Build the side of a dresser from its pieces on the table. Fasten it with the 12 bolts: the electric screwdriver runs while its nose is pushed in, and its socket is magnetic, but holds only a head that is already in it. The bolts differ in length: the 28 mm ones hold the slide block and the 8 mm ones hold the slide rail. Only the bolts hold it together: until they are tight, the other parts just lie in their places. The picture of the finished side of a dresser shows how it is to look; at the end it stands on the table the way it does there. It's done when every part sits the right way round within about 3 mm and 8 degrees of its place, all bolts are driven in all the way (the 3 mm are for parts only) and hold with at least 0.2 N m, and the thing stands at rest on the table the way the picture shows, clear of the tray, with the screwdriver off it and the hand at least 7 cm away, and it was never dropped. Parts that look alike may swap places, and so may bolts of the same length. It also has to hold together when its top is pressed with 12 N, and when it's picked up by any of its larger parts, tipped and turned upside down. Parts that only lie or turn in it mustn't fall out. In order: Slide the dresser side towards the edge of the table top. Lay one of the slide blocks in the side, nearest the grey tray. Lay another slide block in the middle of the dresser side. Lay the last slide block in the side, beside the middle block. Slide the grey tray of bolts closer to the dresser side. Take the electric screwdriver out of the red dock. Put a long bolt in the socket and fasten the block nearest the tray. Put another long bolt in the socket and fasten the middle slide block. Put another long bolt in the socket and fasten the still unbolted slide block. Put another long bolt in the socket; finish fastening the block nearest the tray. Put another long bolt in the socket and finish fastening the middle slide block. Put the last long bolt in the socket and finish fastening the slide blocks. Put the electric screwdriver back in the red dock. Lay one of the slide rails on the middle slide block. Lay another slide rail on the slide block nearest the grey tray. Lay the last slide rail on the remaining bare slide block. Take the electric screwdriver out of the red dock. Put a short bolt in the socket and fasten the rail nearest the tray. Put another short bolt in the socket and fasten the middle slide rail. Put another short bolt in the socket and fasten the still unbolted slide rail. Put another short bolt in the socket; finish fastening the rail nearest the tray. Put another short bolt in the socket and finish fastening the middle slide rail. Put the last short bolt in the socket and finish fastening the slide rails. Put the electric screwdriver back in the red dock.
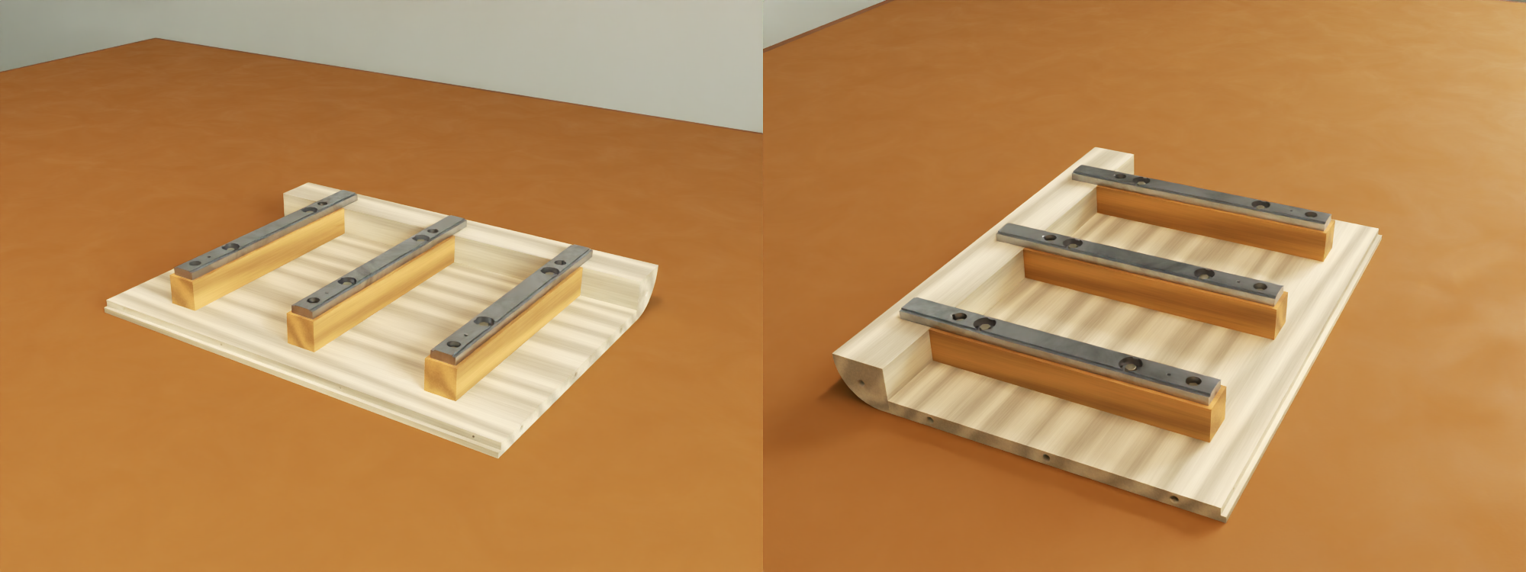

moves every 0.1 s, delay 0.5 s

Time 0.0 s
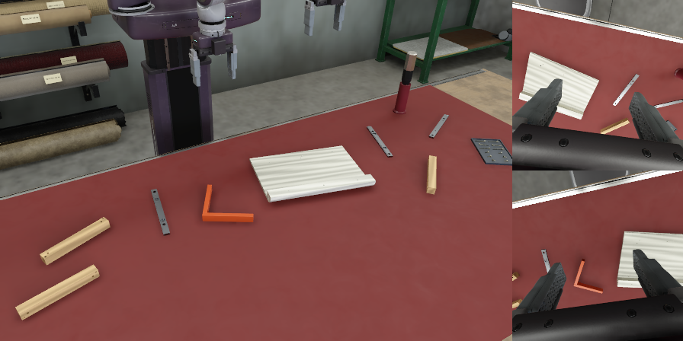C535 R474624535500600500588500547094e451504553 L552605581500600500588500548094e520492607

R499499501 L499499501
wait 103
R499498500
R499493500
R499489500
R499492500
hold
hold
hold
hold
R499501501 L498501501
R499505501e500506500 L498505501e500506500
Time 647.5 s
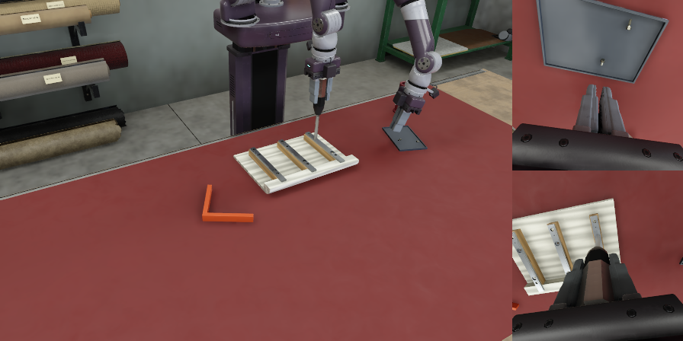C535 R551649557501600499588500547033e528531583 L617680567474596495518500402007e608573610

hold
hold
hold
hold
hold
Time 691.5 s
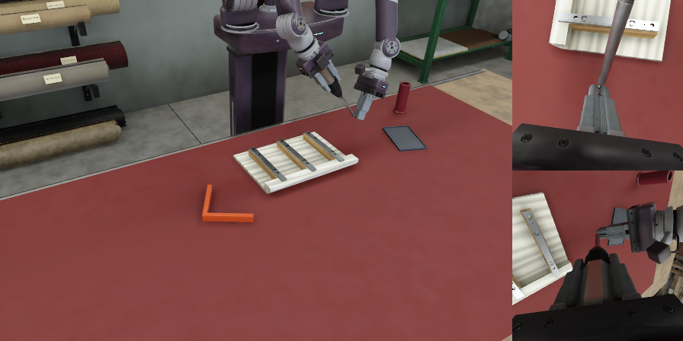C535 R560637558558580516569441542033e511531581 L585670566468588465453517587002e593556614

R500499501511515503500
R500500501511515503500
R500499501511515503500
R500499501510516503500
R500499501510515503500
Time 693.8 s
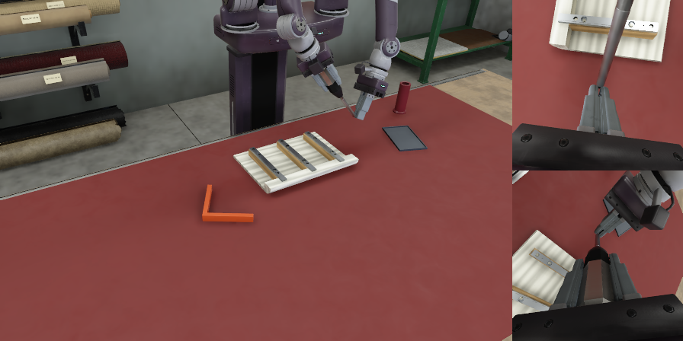C535 R560638558558580515581443486033e512531580 L585669566468588465453517587002e593556614

R493491499499500500500 L505490506500502499540
R485483496499499501500 L511481512500505498518
R472485491495495505500 L521483519500515492500
R460494485490490511500 L531490525501527486500
R454503480487486515500 L535496527502534484500
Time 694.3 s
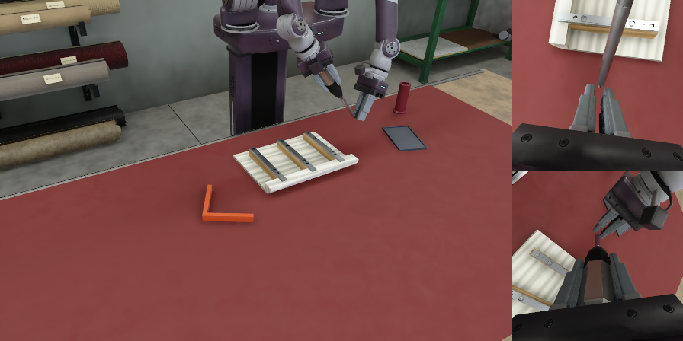C535 R560637558558580515581443486033e511531580 L585670566468588465453517587027e593556614

R452508476486484517500 L535498526503536485500
R452508475487483518500 L535497527504537487500
R453507476488482519500 L536495528504538488500
R456505476490483518500 L536495528505538489500
R460504477492484517500 L535496528506538491500
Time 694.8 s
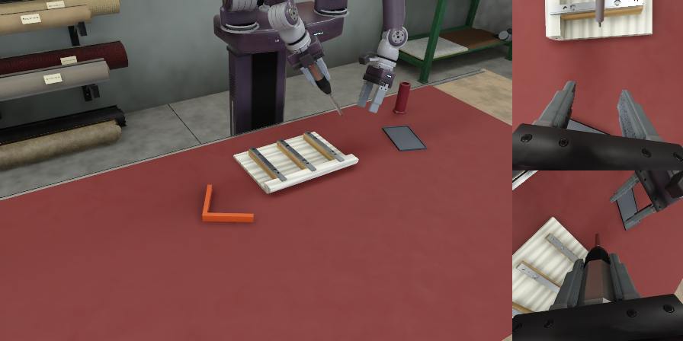C535 R546633553547587512588452500033e504525583 L596663574472593474483522596060e599548619

R470504482494487514500 L534497527507536492500
R479502488496491510500 L532497527508534494500
R488500494497495506500 L527496521507527496500
L519497515505519497500
L510498509503511498500
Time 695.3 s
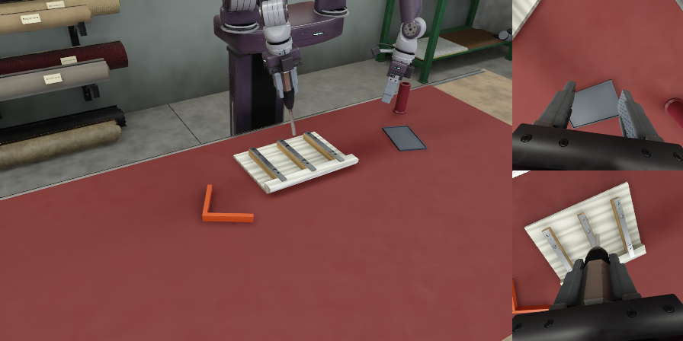C535 R521638540514599503592486536033e502526580 L615662588483598495553513584060e606545621

L504498503
hold
hold
hold
hold
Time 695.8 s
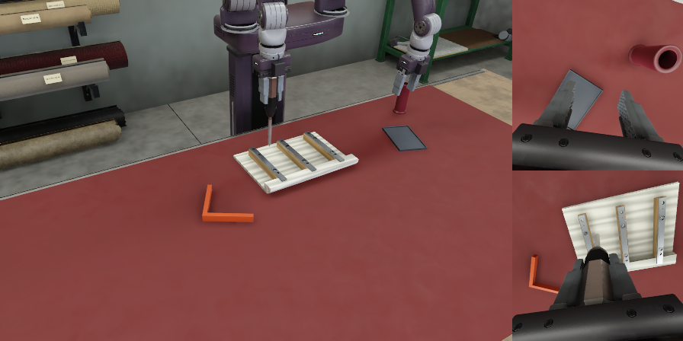C535 R513639536501600499588500547033e502527579 L629660598492599512587501549060e610546623

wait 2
R499498500
R491501497501500500500
R483505493
R482507493
R487507495
R493508498
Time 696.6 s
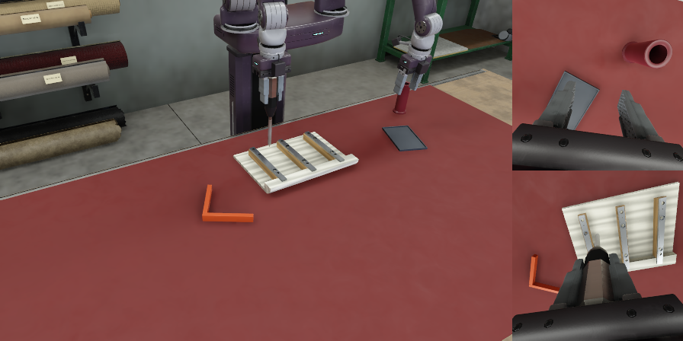C535 R513639536501600499588500547033e502527578 L630660599493599513588500548060e610546623

R497508500
R500504501
hold
hold
hold
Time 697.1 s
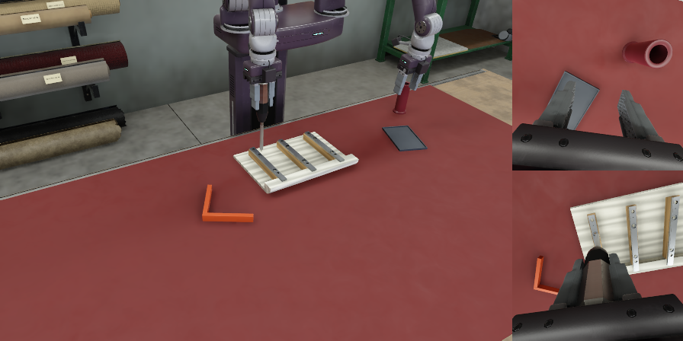C535 R506644532501600500588499547033e498531574 L630660598493599513588500548060e610546623

hold
R499498501
R498499502
hold
R499500501
R500500501
hold
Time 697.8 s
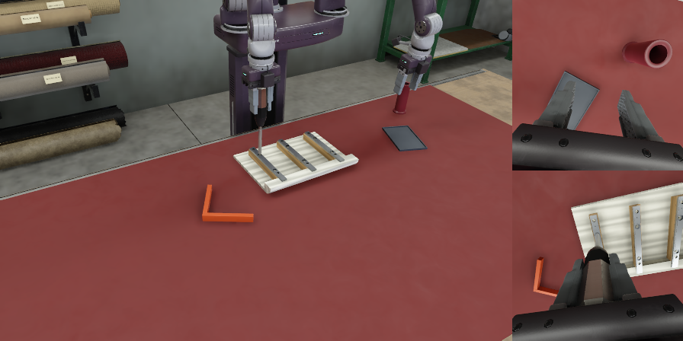C535 R506645532501600500588500547033e498531573 L630660598493599513588500548060e610546623

R500499501
R500500501
hold
hold
hold
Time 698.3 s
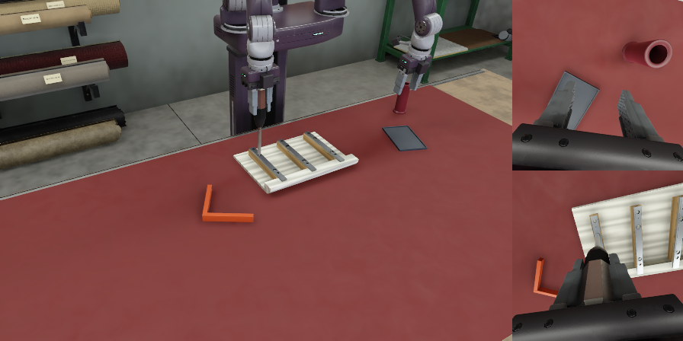C535 R506646532501600500588499547033e498532573 L630660598493599513588500548060e610546623

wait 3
R499501501
R499503502
R499504502
R499504502
R499503502
R499503502
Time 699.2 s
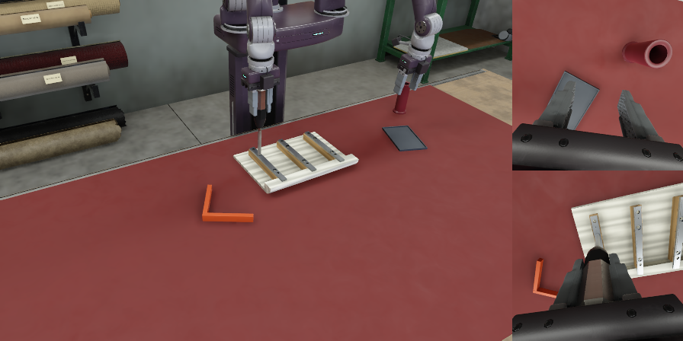C535 R506647532501600500588500547033e498533572 L630660598493599513588500548060e610546623

hold
R499504502
hold
hold
hold
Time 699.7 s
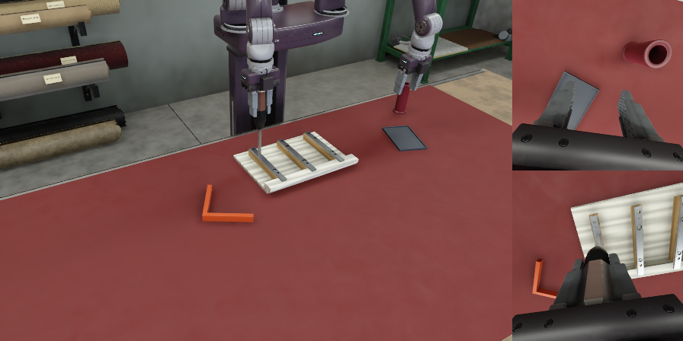C535 R506648532501600499588499547033e498533572 L630660599493599513588500548060e610546623

R499503502
R499504502
hold
hold
hold
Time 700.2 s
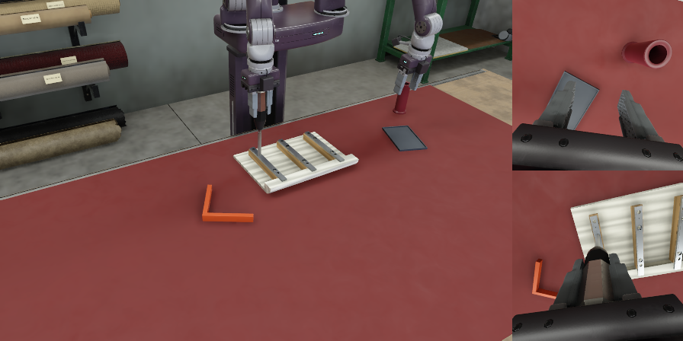C535 R506648532501600499588500547033e498533571 L630660599493599513588500548060e610546623

R499504502
hold
hold
hold
R499504502
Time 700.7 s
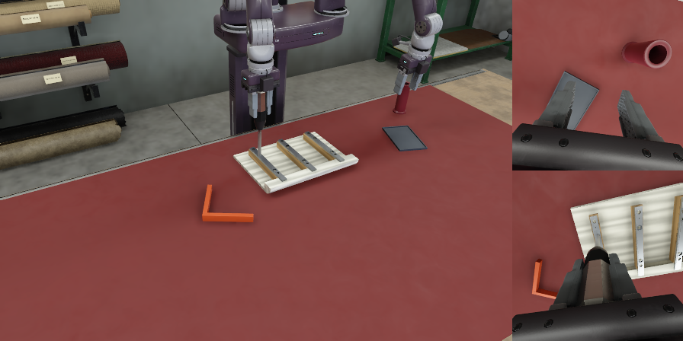C535 R506649532501600499588500547033e499533571 L630660599493599513588500548060e610546623

hold
hold
R499504502
hold
R499504502
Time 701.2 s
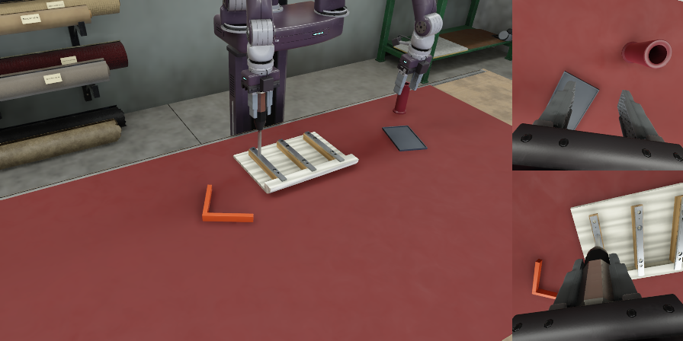C535 R506649532501600499588500547033e499533571 L630660599493599513588500548060e610546623

hold
R499504502
hold
hold
hold
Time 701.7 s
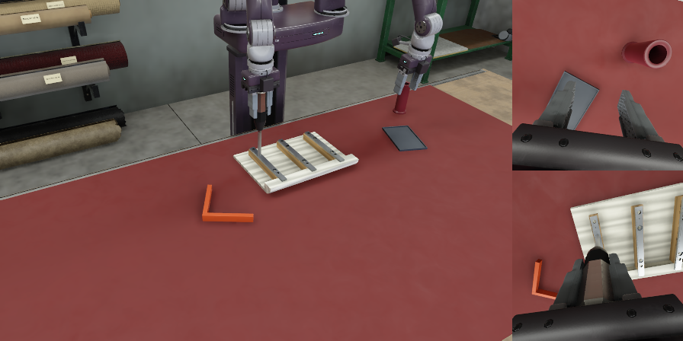C535 R506649532501600499588500547033e499534571 L630660599493599513588500548060e610546623

R499505502
hold
hold
hold
hold
